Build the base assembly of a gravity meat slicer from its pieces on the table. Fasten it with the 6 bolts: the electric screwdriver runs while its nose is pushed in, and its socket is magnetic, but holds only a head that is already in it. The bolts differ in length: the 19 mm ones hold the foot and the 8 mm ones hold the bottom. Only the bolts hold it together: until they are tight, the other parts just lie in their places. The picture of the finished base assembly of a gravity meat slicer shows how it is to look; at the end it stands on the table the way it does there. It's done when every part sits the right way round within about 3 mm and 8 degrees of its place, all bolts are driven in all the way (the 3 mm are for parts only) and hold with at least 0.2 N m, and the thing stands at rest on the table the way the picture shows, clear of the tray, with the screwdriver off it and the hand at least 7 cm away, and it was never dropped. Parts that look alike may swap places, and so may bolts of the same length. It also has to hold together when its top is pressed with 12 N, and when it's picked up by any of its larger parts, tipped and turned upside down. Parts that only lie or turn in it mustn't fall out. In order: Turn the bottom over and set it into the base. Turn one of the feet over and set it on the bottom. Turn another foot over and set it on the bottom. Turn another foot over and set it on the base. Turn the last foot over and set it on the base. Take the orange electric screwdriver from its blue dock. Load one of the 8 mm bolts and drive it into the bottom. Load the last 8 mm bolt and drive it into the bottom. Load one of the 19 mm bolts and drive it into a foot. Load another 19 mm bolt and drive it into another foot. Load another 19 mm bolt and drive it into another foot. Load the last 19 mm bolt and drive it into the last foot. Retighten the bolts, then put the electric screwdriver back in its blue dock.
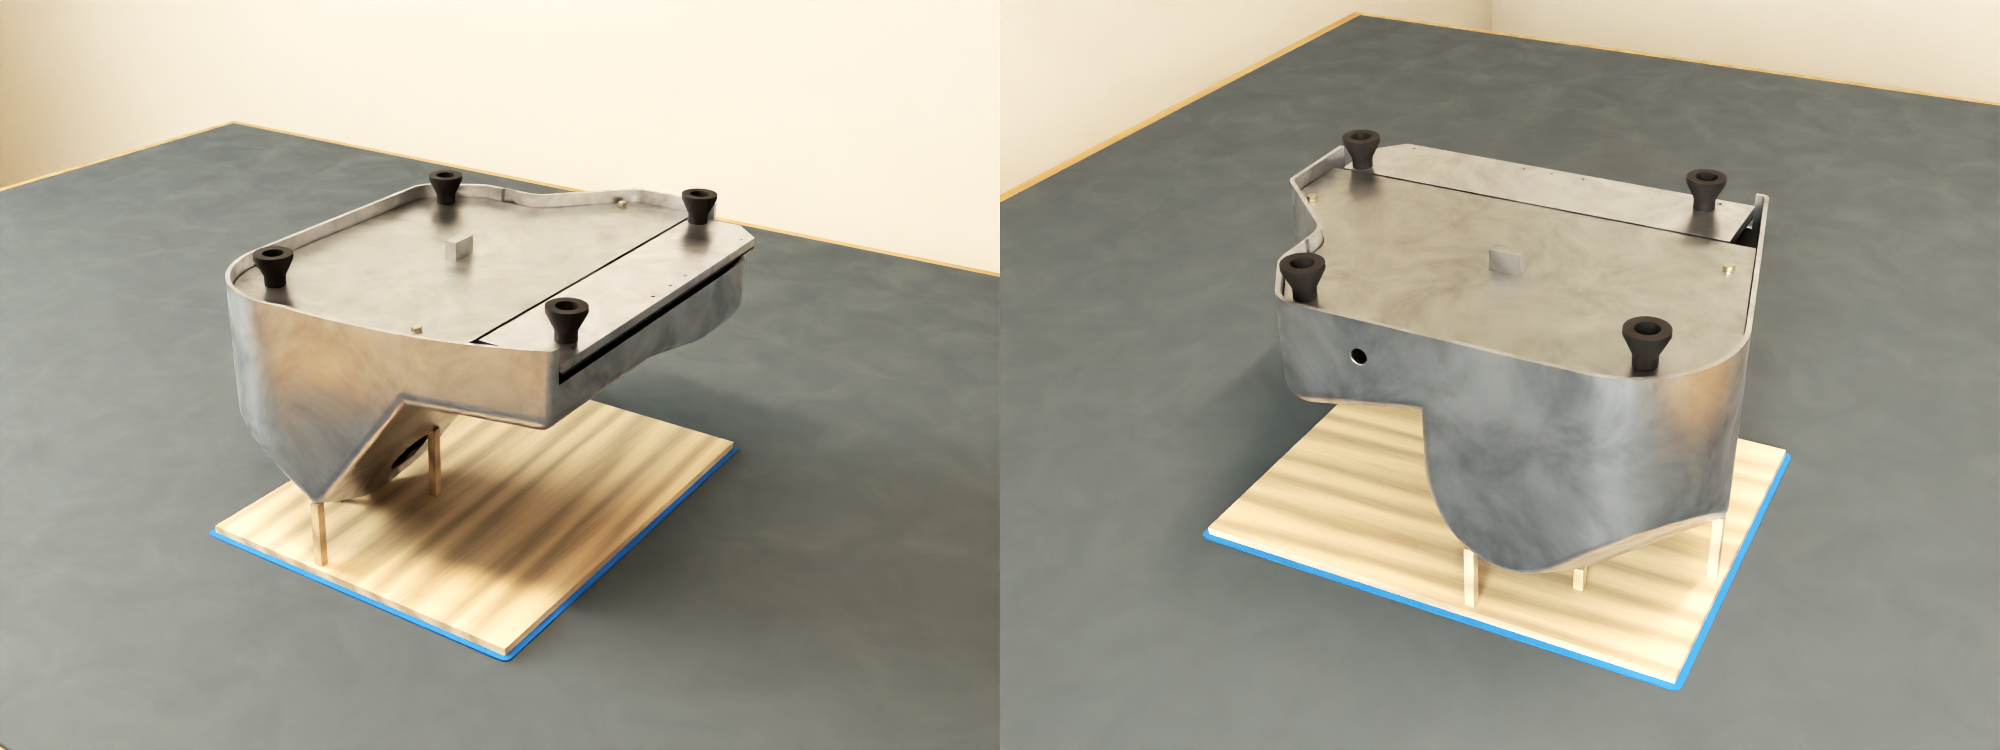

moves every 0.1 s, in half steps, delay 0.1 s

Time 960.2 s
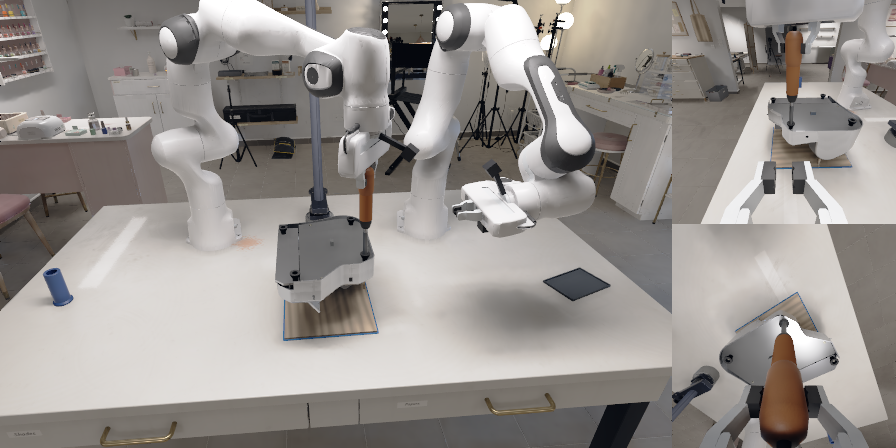C528 R513583453501600499457500410034e418516526 L562601451401511492492501600013e589514538

hold
hold
hold
hold
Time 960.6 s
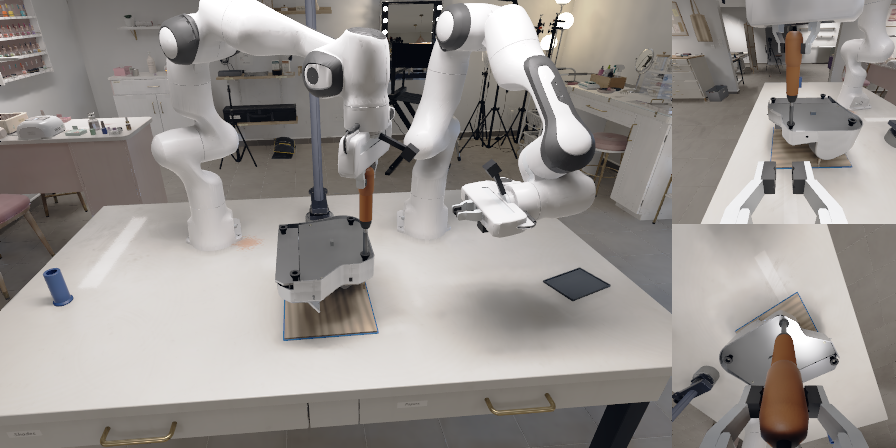C528 R513583453501600499457500410034e418516526 L562601451401511492492501600013e589514538

hold
hold
hold
hold
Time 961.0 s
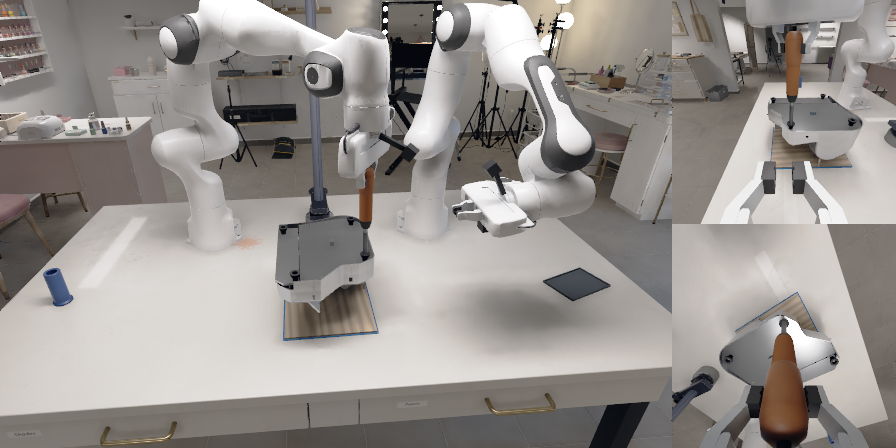C528 R513583453501600499457500410034e418516526 L562601451401511492492501600013e589514538

hold
hold
hold
hold
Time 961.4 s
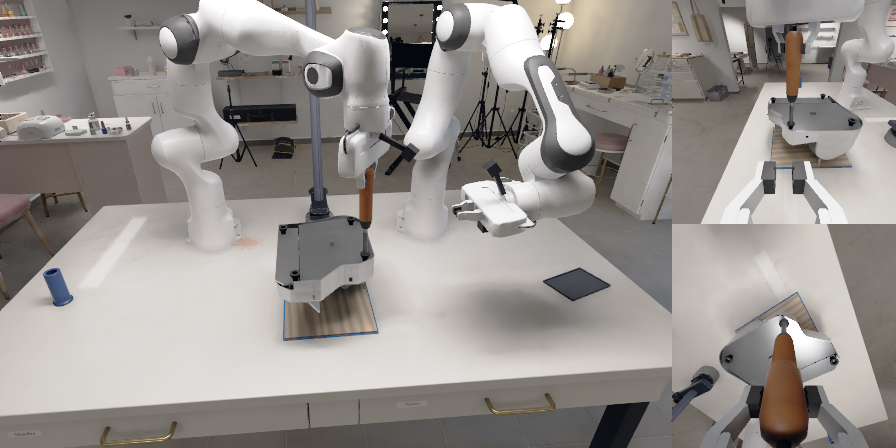C528 R513583453501600499457500410034e418516526 L562601451401511492492501600013e589514538

hold
hold
hold
hold
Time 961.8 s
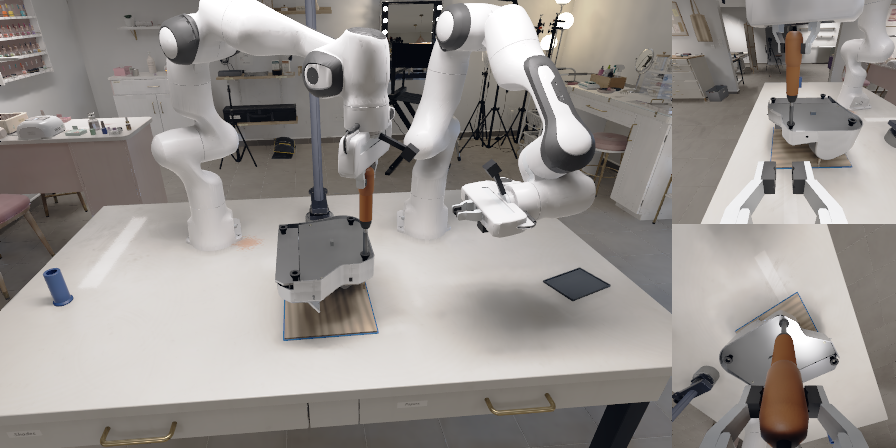C528 R513583453501600499457500410034e418516526 L562601451401511492492501600013e589514538

hold
hold
hold
hold
